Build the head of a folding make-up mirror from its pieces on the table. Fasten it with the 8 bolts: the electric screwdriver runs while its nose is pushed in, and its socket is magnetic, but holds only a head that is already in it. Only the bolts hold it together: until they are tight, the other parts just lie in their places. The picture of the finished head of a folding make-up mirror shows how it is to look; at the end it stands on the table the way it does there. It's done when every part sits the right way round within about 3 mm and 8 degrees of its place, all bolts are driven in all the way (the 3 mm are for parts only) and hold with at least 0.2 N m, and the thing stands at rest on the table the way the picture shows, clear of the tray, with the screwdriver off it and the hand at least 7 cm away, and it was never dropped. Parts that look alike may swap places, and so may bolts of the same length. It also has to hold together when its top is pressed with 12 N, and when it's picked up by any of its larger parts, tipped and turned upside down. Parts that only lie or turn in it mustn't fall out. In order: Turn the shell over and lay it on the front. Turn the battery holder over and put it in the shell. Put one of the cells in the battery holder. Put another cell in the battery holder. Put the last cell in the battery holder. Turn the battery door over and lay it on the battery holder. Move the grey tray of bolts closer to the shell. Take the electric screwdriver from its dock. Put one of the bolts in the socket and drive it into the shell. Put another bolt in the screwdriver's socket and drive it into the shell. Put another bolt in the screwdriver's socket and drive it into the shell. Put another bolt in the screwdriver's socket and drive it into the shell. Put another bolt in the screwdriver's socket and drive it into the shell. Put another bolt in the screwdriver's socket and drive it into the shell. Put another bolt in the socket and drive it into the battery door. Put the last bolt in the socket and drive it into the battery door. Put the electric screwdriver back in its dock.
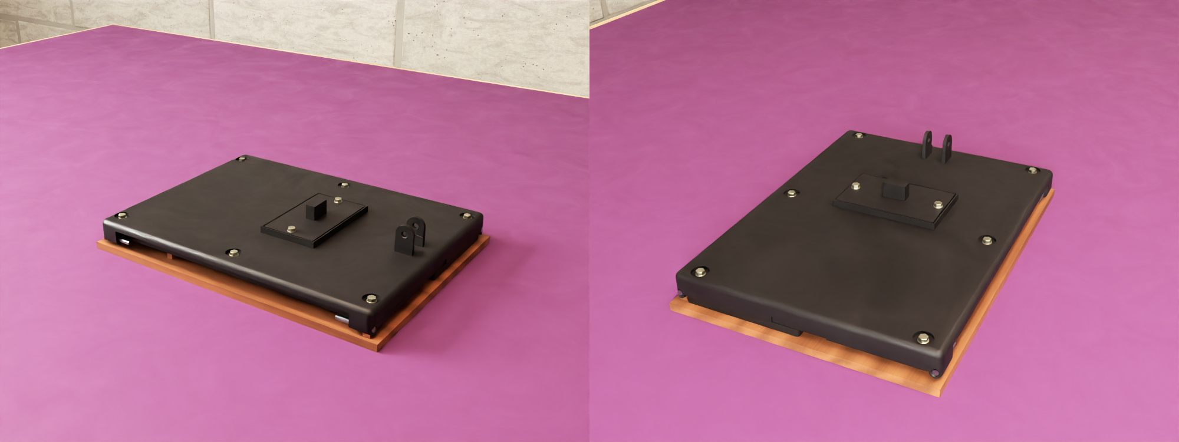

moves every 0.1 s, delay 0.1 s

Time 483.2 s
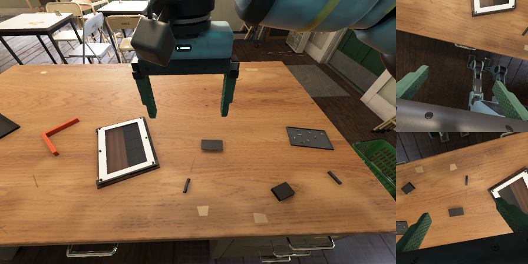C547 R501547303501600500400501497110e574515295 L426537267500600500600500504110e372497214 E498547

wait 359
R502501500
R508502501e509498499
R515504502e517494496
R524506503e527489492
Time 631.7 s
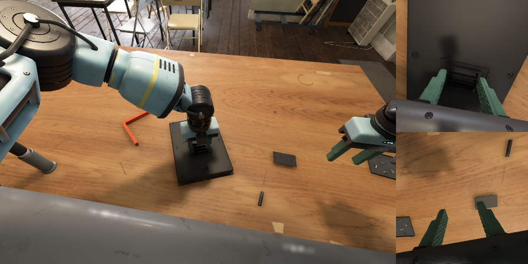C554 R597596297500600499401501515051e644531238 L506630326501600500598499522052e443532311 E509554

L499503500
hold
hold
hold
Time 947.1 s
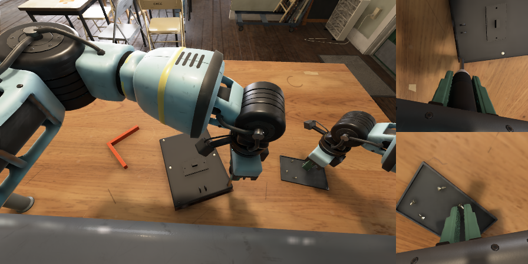C554 R601637311500600499578500563009e641553253 L528601292500600500504500600031e453535304 E503554

L500502501
R500500500500500500500 L500501502
L500501503
L500500503
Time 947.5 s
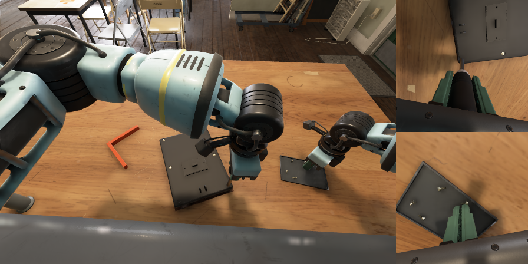C554 R601637311501600499578500563002e641553253 L528602292500600500504500600031e453536304 E503554

hold
L499499500
L499498499
L499499498
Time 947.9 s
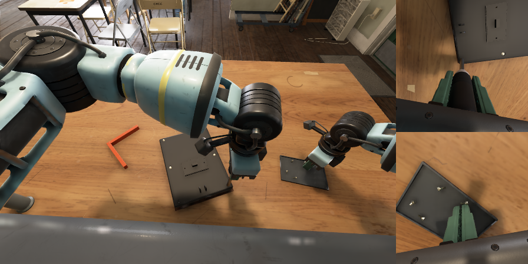C554 R601637311501600499578500563002e641553253 L528602292500600500504500600031e452536304 E503554

L499499497
L499500497
L500500499
L501501501
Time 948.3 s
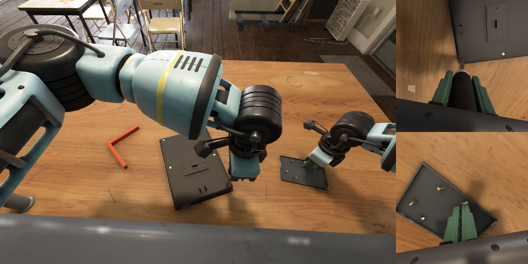C554 R601637311501600499578500563002e641553253 L528602292500600501504499600031e452536304 E503554

hold
hold
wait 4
R500500501 L500500501
R499500501 L500502501
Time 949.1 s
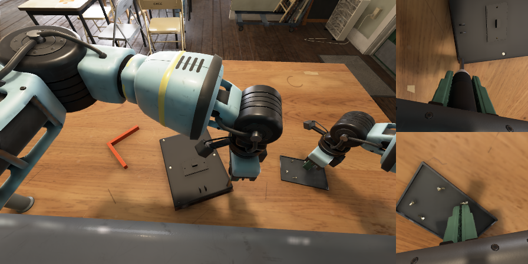C554 R601637311501600499578500563002e641553253 L528603292500600500504500600031e453536304 E503554

R499500501 L500504501
R499501501 L499504501
L499505501
R500502500
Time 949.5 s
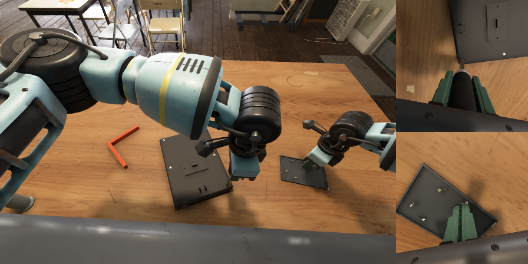C554 R600637312501600499578500563002e641553254 L528604292500600500504500600031e453537304 E503554

hold
L500503500
L500504500
R500502500500500500497
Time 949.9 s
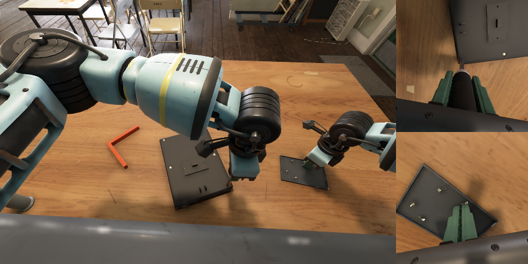C554 R600637312501600499578500563002e641553254 L528604292500600500504500600031e453537304 E503554

hold
hold
L500504500
hold
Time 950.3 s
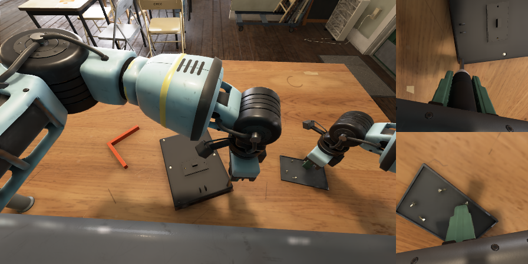C554 R600637312501600499578500563000e641553254 L528604292500600500504500600031e453537304 E503554

hold
hold
hold
hold
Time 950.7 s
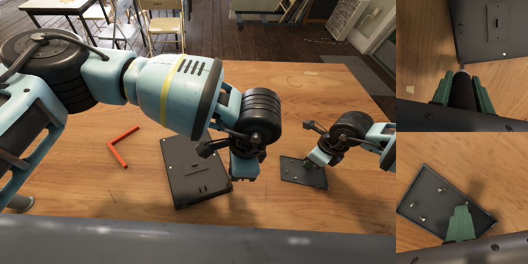C554 R600637312501600499578500563000e641553254 L528604292500600500504500600031e453537304 E503554

hold
R501501500 L499504501
R501499501
R501495501 L499504500
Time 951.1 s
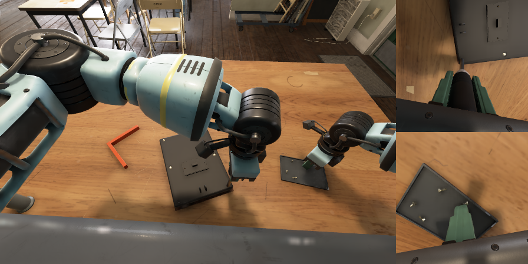C554 R601637312501600499578500563000e641553254 L528604292500600500504500600031e453537304 E503554

R500484501
R499474500
R497465501500499502500e505485495
R493463501499496506500
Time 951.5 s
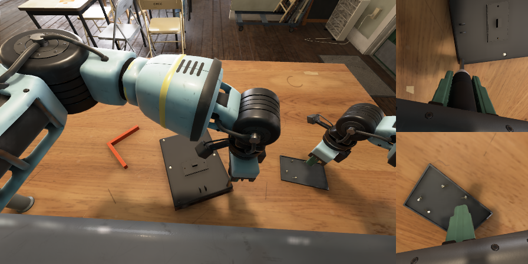C554 R600626312499600500577501564000e642549252 L528604292500600500504500600031e453537304 E503554

R483472501499491513500 L499504500
R473484501499487520500
R469492501500484524500
R469494502502483526500
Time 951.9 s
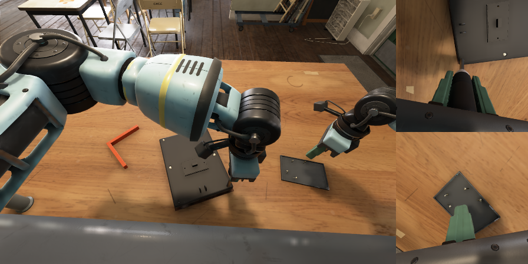C554 R590617312473596496561520576000e643548250 L528604292500600500504500600031e453537304 E503554

R467494504504484527500
R466493505505485527500
R467491504507486527500
R467490503508487527500 L500504500
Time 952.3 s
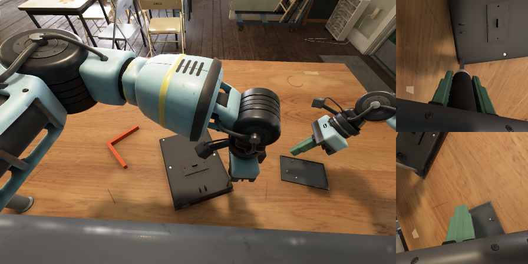C554 R575614314438578492530533589000e642553251 L528604292500600500504500600031e453537304 E503554

R468491502509488527500
R469491503511489527500e492518506
R470491504512490527500
R469490504513492527500
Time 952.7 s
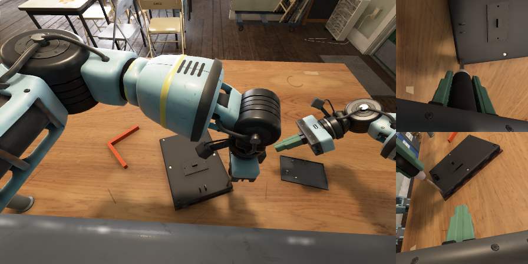C554 R561610315413548489501525597000e639562254 L528605292500600500504500600031e453538304 E503554

R470490502513493528500 L499504500
R473489503513495527500
R479491502511497521500
R485494501508498515500
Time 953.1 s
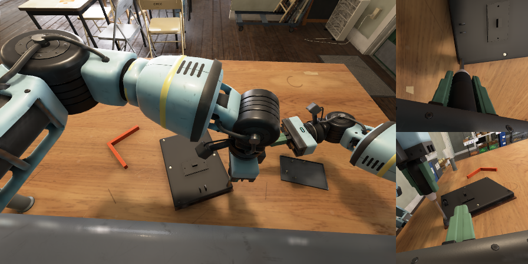C554 R550606316402517488489506599000e634571256 L528605292500600500504500600031e453538304 E503554

R493497501
R498499501501500502500
R500499500
hold
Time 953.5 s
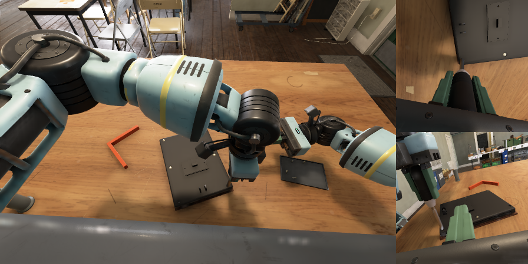C554 R547604317401508487487499599000e631576256 L528605292500600500504500600031e453538304 E503554

hold
hold
L499501500500498500500
L500499500500496500500
L500498500500495501500
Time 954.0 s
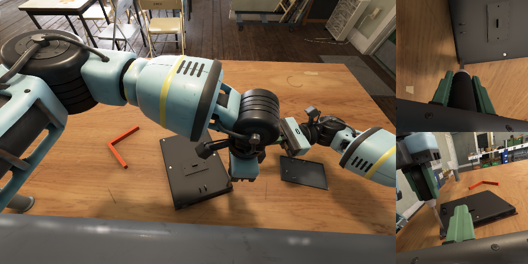C554 R547604316401508487487500599000e631576256 L528604292500600500502500600031e453537304 E503554

L500498500500496501500
L500495500500497500500
L499492500
hold
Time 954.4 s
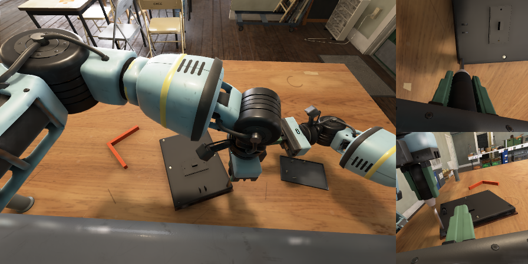C554 R547604316401508487487500599000e631576256 L528603292500600500497500600031e453536304 E503554

L500498500
hold
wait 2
R500501500499500500500
R503502500498500497500 L500496500
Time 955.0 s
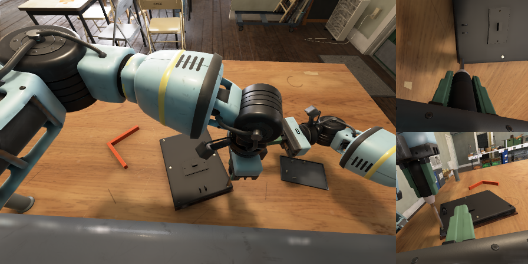C554 R548604316401508487487500599000e631576256 L528602292500600500497500600031e453536304 E503554

R507503499496501493500 L500491500
R513504499494502487500 L498484503
R519507498492503482500e514476497 L494478506500501500500
R524509497489504478500 L489472512
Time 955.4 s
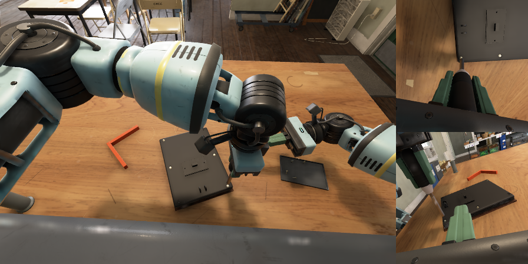C554 R553606316404525488491511599000e635569255 L527596294500600500497500600031e451533304 E503554

R528511497487506475500 L485469517500502500500
R530510497488508473500 L479468522500502500500
R531510497489509473514 L475469525500502500500
R531510497489510473510 L474469528500502500500
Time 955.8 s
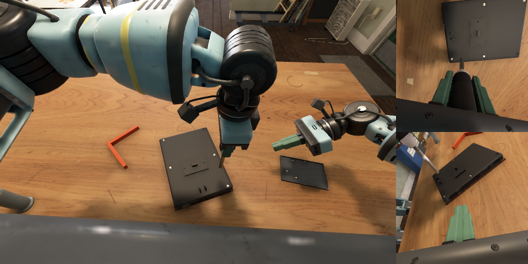C554 R566611314420559491510529595003e641558252 L518582303500600500500500600031e441526303 E503554

R531509497490511473500 L476470529500502500500
R531508497492513474500 L479473526500502501500
R531507497493514474500 L482478521500502501500
R531507497494515474500e502485499 L488485515
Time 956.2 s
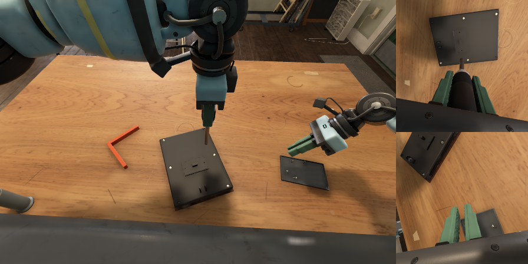C554 R580615313448585494541531586010e643551250 L509570314500600500503500600031e433522302 E503554

R531507498495515474500 L493491509500501500500
R532507498497516475500
R531508497498516476500
R527509498499514479500
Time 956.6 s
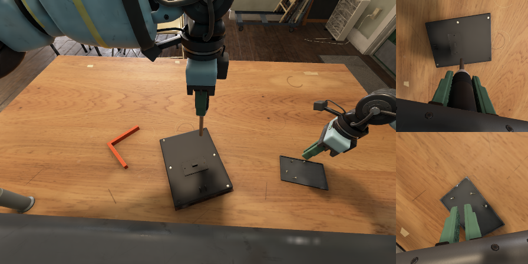C554 R594619312483598498569514571010e643547250 L507569316500600500504500600031e431521302 E503554

R521513499500510484500 L500499500
R513520498500506490500
R506524498500504495500
R503524499500502497500
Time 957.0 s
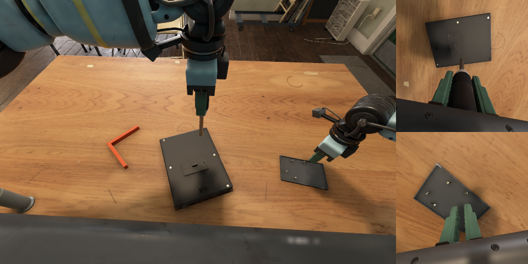C554 R600626312499600499578501563010e642549251 L507569317500600500504500600031e431521302 E503554

R501521500
R500514501
R500509501e499500503
hold
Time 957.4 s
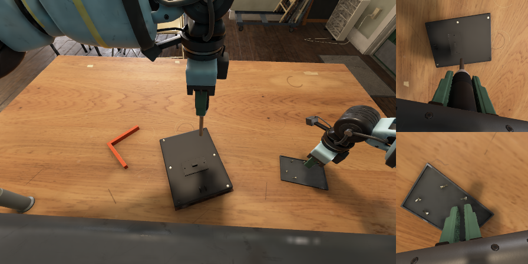C554 R601633312501600499578500563010e641551253 L507568316500600500504500600031e431521302 E503554

hold
hold
hold
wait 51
R500498500
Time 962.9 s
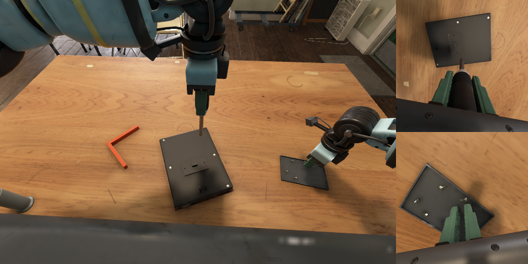C554 R601633312501600499578500563010e641550253 L507568316500600500504500600031e431521302 E503554

R500492500
R500484500500501500500
R499477500500503500500
R498475499500506500500
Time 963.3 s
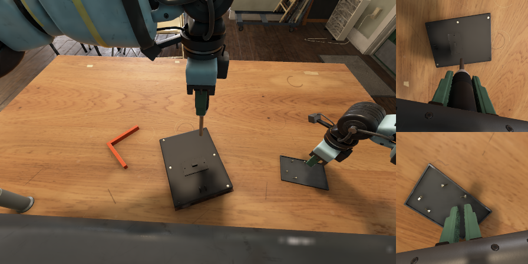C554 R601628312501600499579500562010e642549252 L507568316500600500504500600031e431521302 E503554

R497477499500512500500
R495483497500519500500
R494491496500525500500
R494497496500528500500
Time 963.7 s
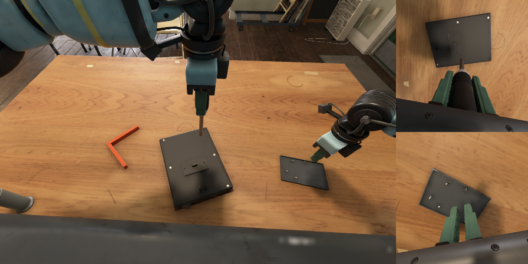C554 R599619311501600499593500537010e643547251 L507568316500600500504500600031e432521302 E503554

R493499495500529500500e500498501
R493499495500530500500
R493500495500531501500
R493500495500531501500
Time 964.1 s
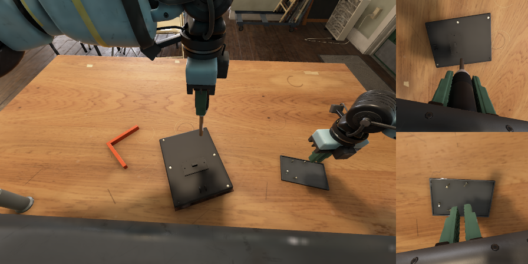C554 R596618308500600499600500492010e643546251 L507568316500600500504500600031e432521302 E503554

R493501495500530500500
R493501495500530500500
R493500495500531500500
R493500495500531500500e499499502
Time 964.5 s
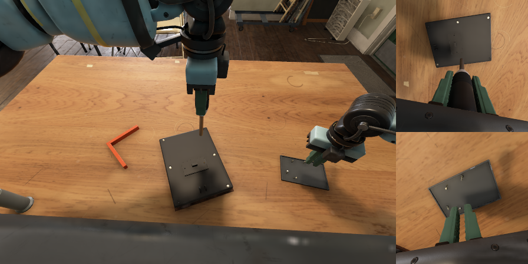C554 R593619306500600499585499448010e643547251 L507568316500600500504500600031e431521301 E503554

R493501495500530500500 Le499496499
R493500495500530500500
R493500495500530500500
R493500496499530500500
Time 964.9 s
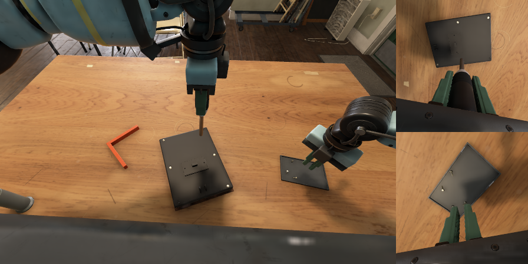C554 R589619304501600500553499415010e643547251 L507568316500600500504500600031e431520301 E503554

R493500496499531500500
R493500496500531500500
R493500496500530500500
R494503496500527500500e499500502
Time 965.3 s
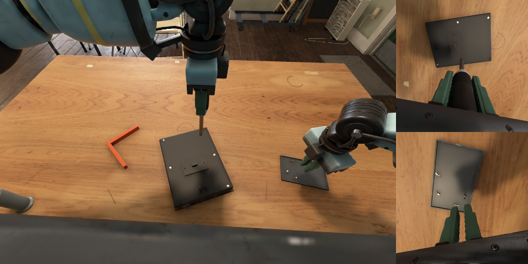C554 R587619302500600499515499401010e642549252 L507568316500600500504500600031e431520301 E503554

R495507497500522500500
R496512498500516500500
R498520498500509500500
R500523499500504500500
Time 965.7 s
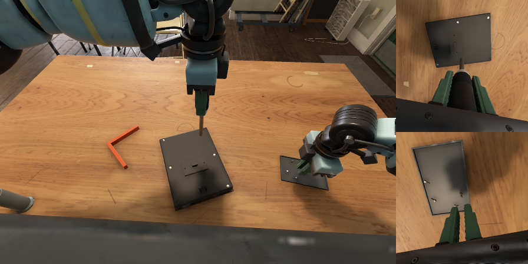C554 R585625301501600499484499401010e641551253 L507568316500600500504500600031e431520301 E503554

R501522500
R500519500
R499513500
R499507500
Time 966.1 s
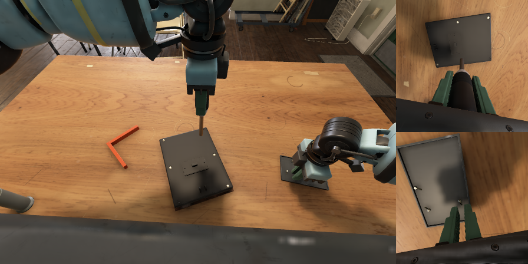C554 R585632301501600499482499402010e640554254 L507568316500600500504500600031e431520301 E503554

hold
hold
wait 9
R500501500
R500502500500499500500
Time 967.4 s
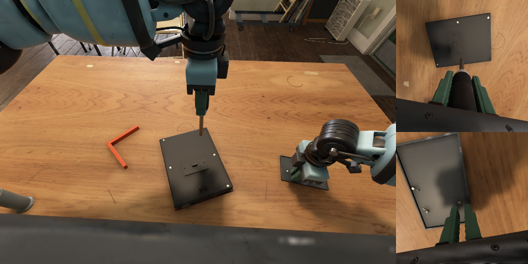C554 R585633301501600499483499402010e640555254 L507568316500600500504500600031e431520301 E503554

R500504500500498500500
R499506500500497500500
R498506500500497500500
R499503500501498500500
